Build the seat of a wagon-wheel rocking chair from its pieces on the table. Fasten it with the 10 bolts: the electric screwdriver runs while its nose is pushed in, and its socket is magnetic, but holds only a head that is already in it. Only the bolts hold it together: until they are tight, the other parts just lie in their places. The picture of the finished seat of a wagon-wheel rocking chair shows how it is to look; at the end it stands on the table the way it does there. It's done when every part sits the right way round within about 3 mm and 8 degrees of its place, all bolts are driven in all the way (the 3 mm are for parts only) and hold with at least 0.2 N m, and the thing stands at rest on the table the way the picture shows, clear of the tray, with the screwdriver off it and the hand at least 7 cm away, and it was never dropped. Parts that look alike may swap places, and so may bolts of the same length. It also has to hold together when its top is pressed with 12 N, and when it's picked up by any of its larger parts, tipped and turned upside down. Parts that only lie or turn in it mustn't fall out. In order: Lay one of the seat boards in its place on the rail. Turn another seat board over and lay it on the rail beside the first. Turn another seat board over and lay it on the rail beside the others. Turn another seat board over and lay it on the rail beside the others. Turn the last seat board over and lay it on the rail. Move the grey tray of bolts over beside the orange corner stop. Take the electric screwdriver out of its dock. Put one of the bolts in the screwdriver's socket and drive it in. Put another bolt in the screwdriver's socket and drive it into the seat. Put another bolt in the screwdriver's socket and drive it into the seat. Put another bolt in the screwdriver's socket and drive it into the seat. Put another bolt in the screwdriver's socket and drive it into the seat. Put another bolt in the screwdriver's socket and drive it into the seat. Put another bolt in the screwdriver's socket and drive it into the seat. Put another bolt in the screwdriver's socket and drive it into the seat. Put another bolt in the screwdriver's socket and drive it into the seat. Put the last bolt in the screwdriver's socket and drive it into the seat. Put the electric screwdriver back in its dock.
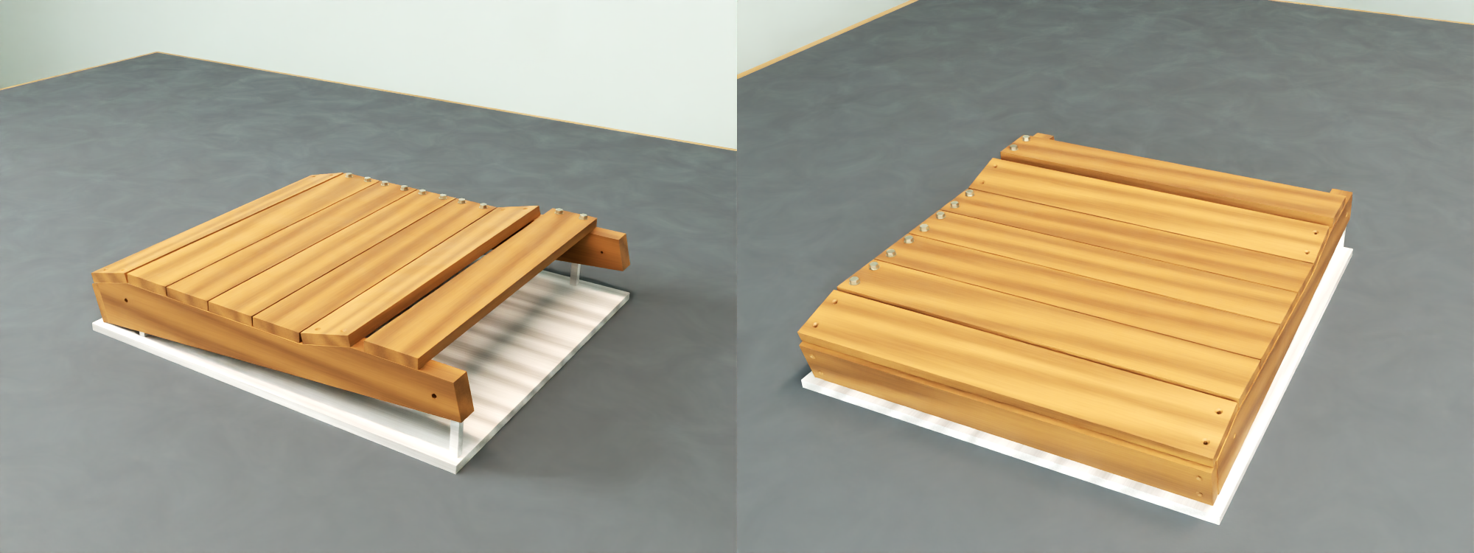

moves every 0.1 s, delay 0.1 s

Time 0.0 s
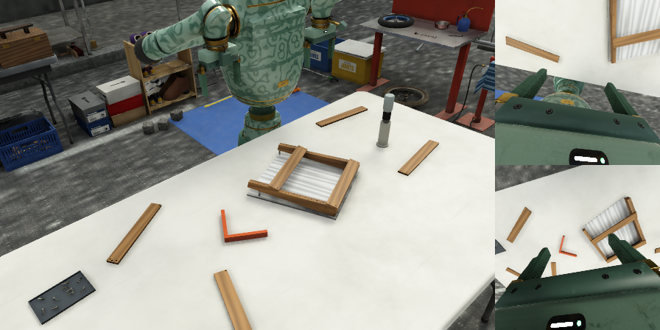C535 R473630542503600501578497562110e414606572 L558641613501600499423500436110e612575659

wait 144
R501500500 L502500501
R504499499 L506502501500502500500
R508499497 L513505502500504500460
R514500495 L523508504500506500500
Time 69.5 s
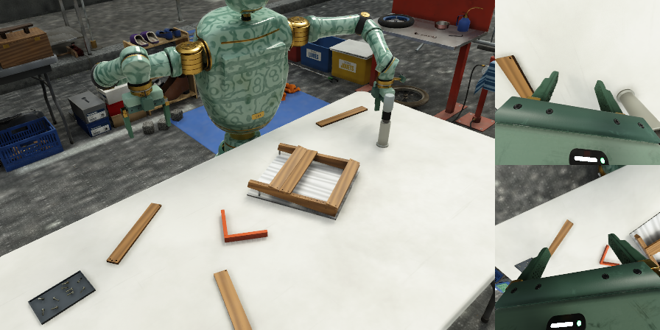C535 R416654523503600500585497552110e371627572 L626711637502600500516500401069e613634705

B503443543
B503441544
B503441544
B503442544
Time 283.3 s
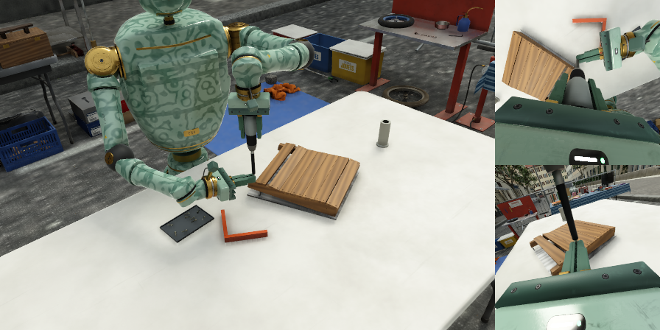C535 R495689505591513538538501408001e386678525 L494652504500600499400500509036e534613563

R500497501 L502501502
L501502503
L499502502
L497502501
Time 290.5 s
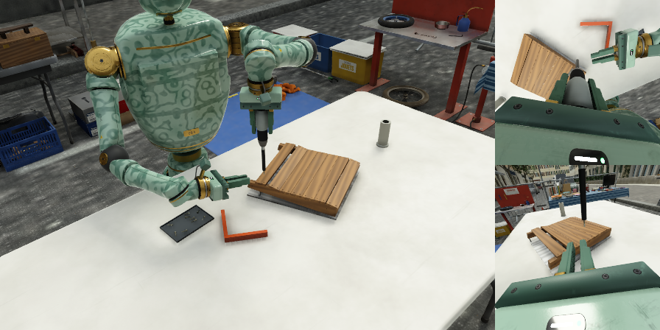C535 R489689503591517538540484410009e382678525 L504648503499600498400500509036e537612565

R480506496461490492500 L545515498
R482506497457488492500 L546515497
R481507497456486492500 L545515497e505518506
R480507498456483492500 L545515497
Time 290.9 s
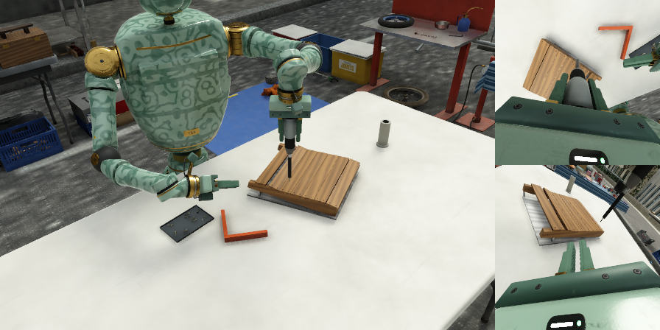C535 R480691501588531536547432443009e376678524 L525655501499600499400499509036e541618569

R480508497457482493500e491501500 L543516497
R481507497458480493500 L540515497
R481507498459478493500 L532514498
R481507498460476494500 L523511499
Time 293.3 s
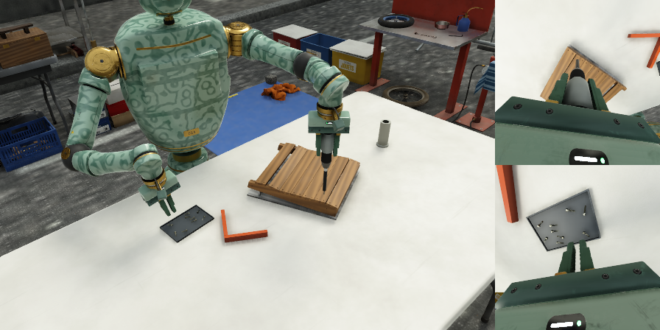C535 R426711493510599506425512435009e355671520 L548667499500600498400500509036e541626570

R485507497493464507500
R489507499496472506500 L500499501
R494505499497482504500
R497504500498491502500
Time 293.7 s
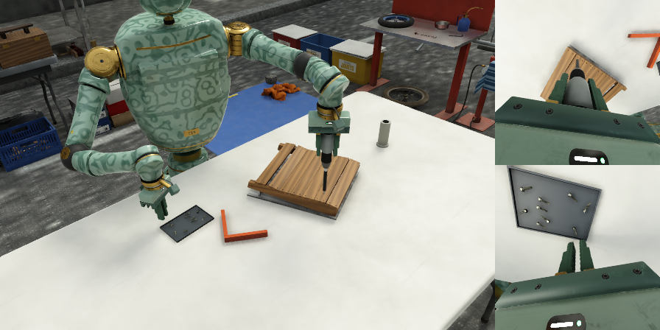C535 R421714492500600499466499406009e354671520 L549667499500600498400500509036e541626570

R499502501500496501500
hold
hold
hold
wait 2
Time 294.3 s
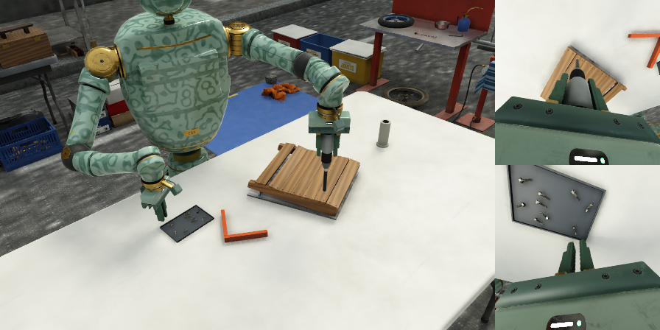C535 R420715492498600499471498404009e355671520 L549667499500600498400500509036e541626570

hold
hold
hold
hold
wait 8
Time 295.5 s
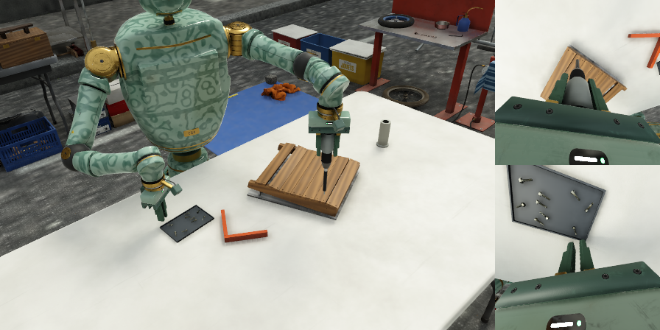C535 R420715492498600499471498404009e355671520 L549667499500600498400500509036e541626570

hold
hold
hold
hold
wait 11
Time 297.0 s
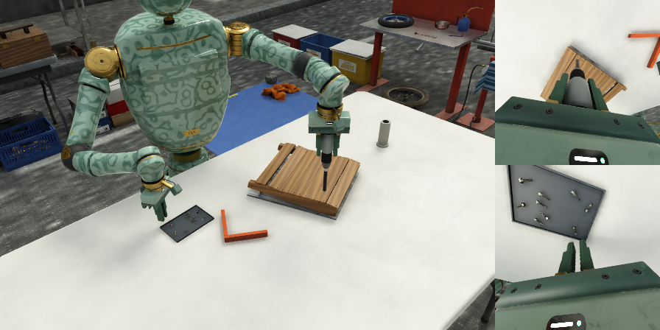C535 R420715492498600499471498404009e355671520 L549667499500600498400500509036e541626570

hold
hold
hold
hold
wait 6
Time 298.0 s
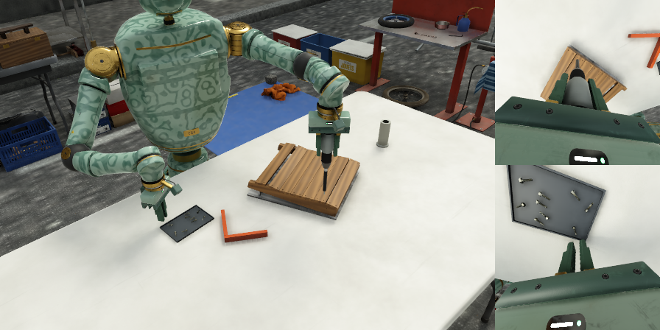C535 R420715492498600499471498404009e355671520 L549667499500600498400500509036e541626570

hold
hold
hold
hold
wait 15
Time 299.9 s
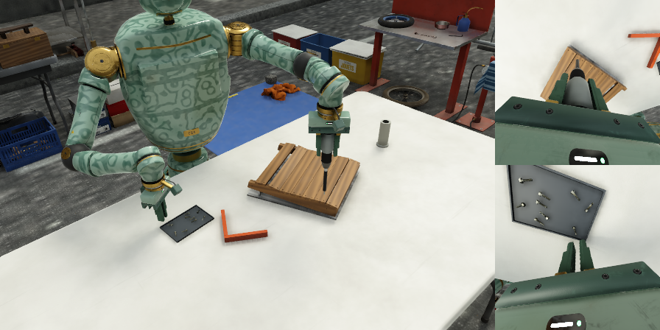C535 R420715492498600499471498404009e355671520 L549667499500600498400500509036e541626570

hold
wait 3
R500500500
R502503500 L499501500
R505507499499499500500 L499504500
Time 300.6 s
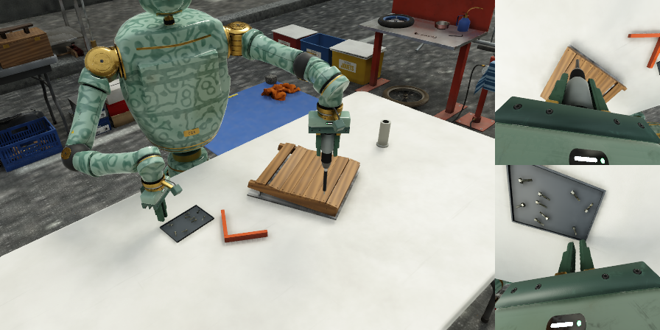C535 R421715492498600499471498404009e355671520 L549667499500600498400500509036e541626570

R507511499 L500508500
R507511499 L500509500
R503508500 L499507500
R501505500 L500505500
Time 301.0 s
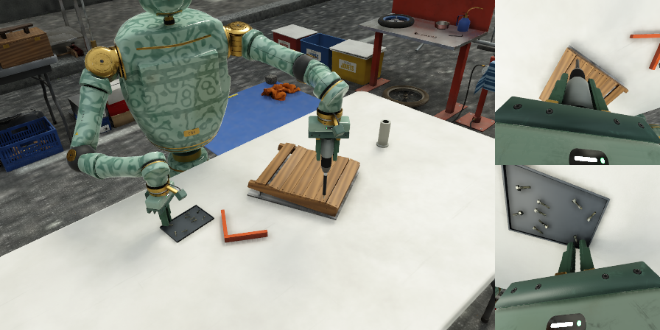C535 R423720491498600498472498404009e358673521 L548671498500600498400500509036e541628570

R500503500 L501504500
R500502501500500500497 L501503501
L498500502
R500500499 L496500502
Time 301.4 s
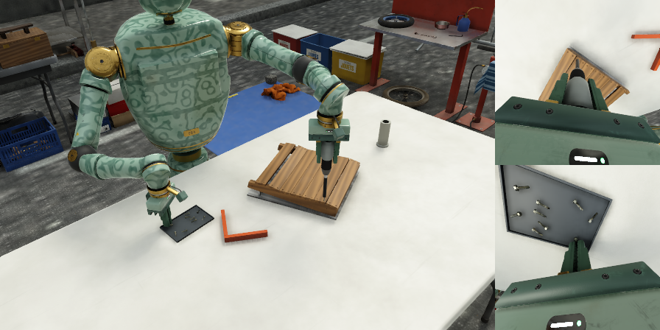C535 R423721491498600498472498404003e358674522 L549672498500600498400500509036e540629570

R501500498e503503502 L497500500
R503500497 L500500497
R503500497 L502500499
R504500497 L503500501
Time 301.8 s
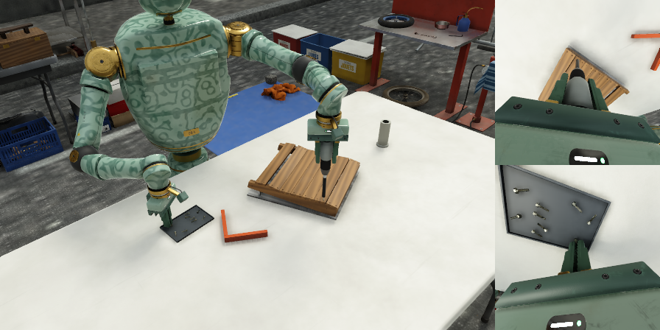C535 R424721490498600498472498404003e360675522 L548673498500600499400500509036e540629569

R505500499 L500500502
R505500500 L497499502
L498498499
R499499501500500500505 L500498498
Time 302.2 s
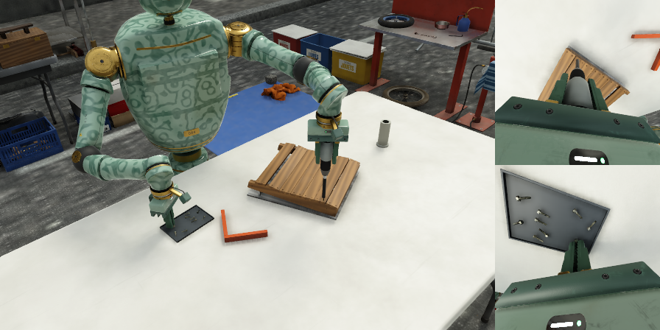C535 R426721490498600498472498404003e361675521 L548673499500600498400500509036e541630570

R498500501 L501498501
R498500501 L500499504
R499502501 L500500502
R499503501 L500500500
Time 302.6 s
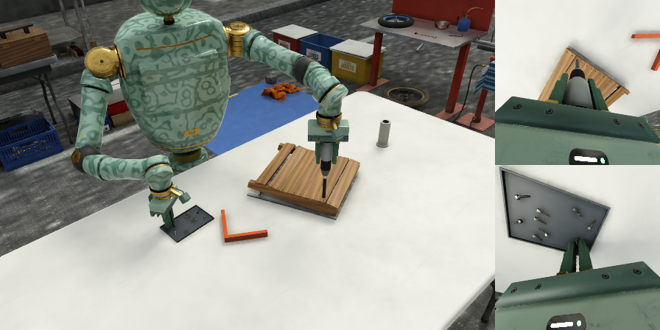C535 R426721490498600498472498404006e361675521 L548673499500600498400500509036e541630570

L499500499
R499501500
hold
hold
hold
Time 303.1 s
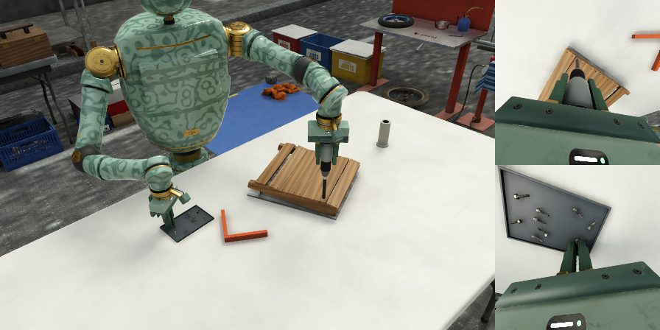C535 R426722490498600498472498404006e361675522 L548674498500600498400500509036e540630570

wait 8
R499501500500500500503 L500499501
R499501500500500500503 L500501501
R499501500500500500503 L500504500
L499505500
R499501500499500500491 L499505500
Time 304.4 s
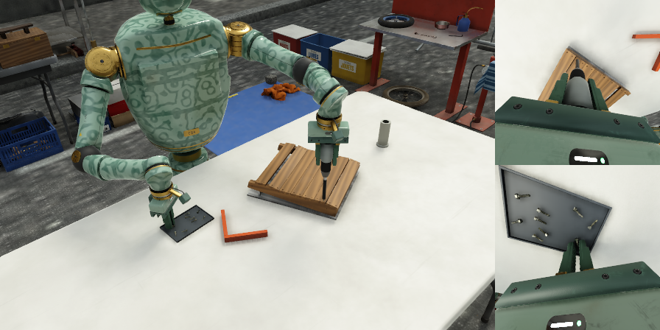C535 R426722490498600499472498404009e361675522 L548675498499600498400500509036e540631570

L500506501
L500505501
R500501500
R500499500 L500505500
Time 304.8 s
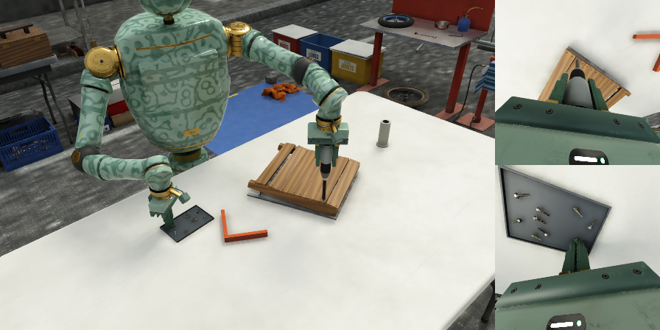C535 R425722490498600498472497404001e361675522 L548676498500600498400500509036e540631570

R500496500501501500500
R501490500501506499500
R503486500502513497500
R506485501503522495500
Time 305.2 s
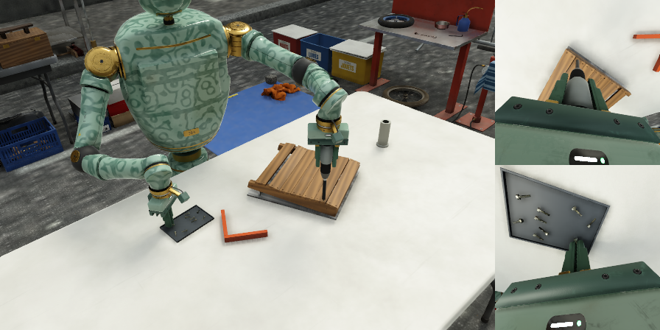C535 R425720490499600499469498405002e360674521 L548676498500600498400500509036e540631570

R510484502505532494500
R514486503508539493500e501499499
R517489504511543492500 L500505501
R519491505513546492500
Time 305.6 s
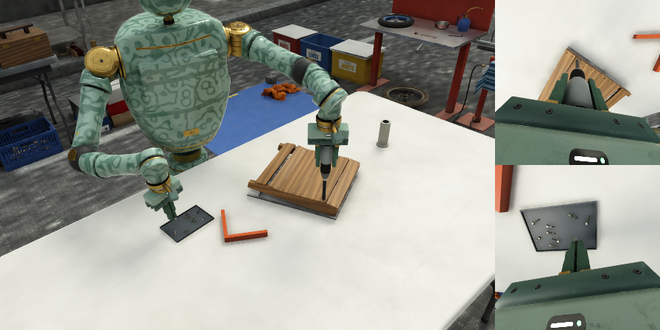C535 R429714491509600504430509429002e360673520 L548676498500600498400500509036e540631570

R521491504515546493500e505504502
R521492504517545495500
R521492504518545496500
R521491504520544496500
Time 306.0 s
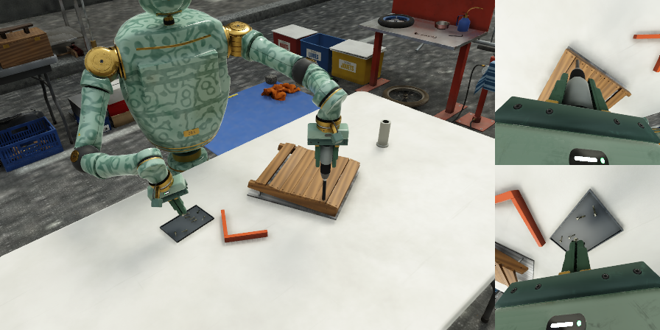C535 R438710493526596515404527494002e362674520 L548676498500600498400500509036e540632570

R520491504522543497500e506504504 L500505501
R520492504524542498500
R520492505526541499500
R520491505528540500500
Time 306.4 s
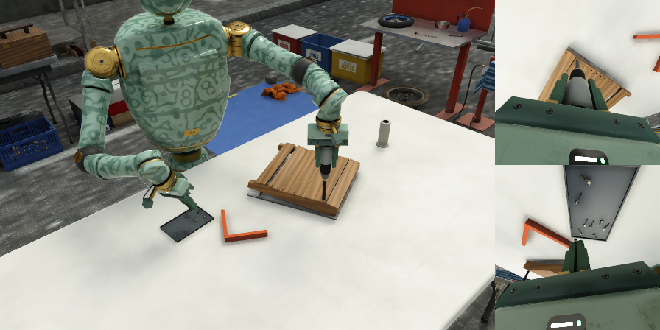C535 R447706494543587522425521563002e364675521 L548676498500600498400500509036e540632570

R520490504530539501500e507504504
R519490504531538501500 L500505500
R519491505532536502500
R519491504534535503500
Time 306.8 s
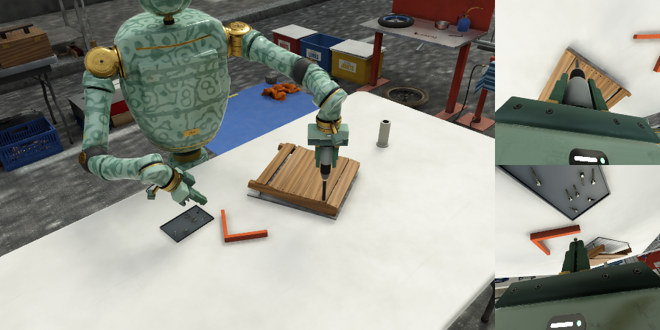C535 R456702496559576529475483595002e367676523 L548676498500600498400500509036e540632570

R520490504536534503500
R520490504537531504500
R519490504538530505500e509504504 L500505501
R519490504539528506500
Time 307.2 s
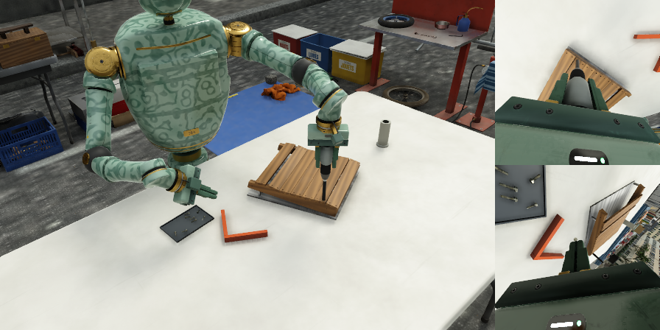C535 R465698498572561533522435573002e370677523 L548677498500600498400500509036e540632570

R519490505540526506500
R519490504541525506500
R519490503542523506500
R519490503544520507500
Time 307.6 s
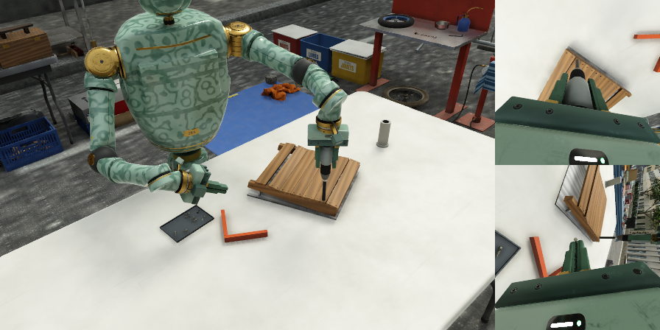C535 R473693499582546535546412508002e374678524 L548677498500600498400500509036e540632570

R518490503545518508500 L500505500
R518491504545517508500e511502504
R518492505545515509500
R518494506543512508500
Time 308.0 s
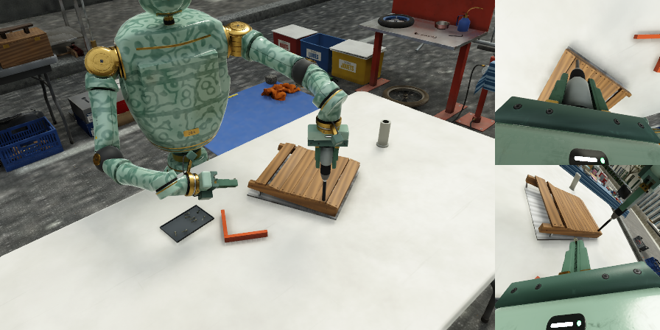C535 R482689500588529537547436439002e378678525 L548677498500600499400500509036e540632570

R519497507540509507500
R519499508533506506500
R518500508523504505500
R514500507514503503500
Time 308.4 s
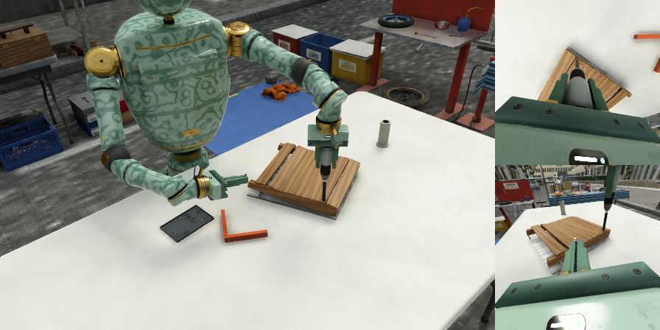C535 R490688503591515538540488409002e384679526 L548677498500600498400500509036e540632570

R510501505506501501500
R506501503
hold
hold
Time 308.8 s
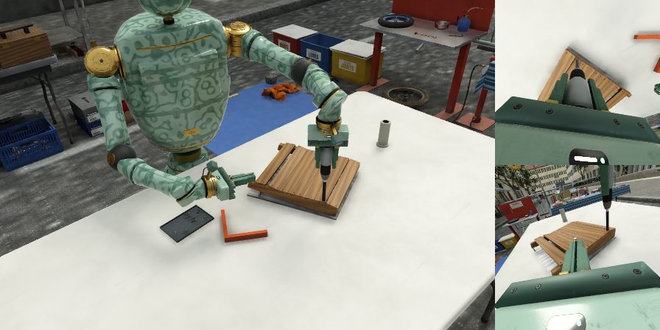C535 R495688505592512538538501408002e388679527 L548677498500600498400500508036e540632570

hold
L500503501
L500500501
L500498500
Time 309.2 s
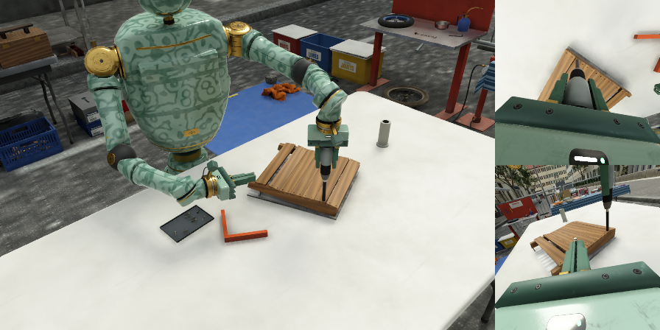C535 R495688505592512538538501408002e388679527 L548677498500600498400500509036e540632570

R500500500 L500498500
L500498500
L500498502
hold
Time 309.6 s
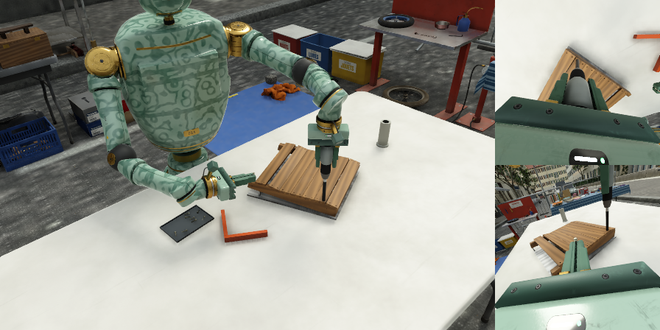C535 R495688505592512538538501408002e388679527 L548676498499600499400500509036e540631570

L498497501
L499497499
L500497499
L500496500
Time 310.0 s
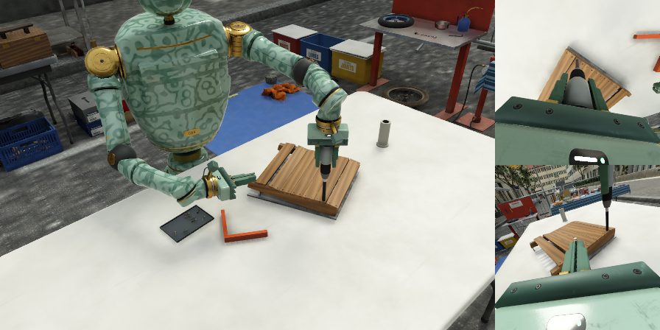C535 R495688505592512538538501408002e388679527 L548676498500600499400500509036e540631570

L500496502
hold
L499496501
hold
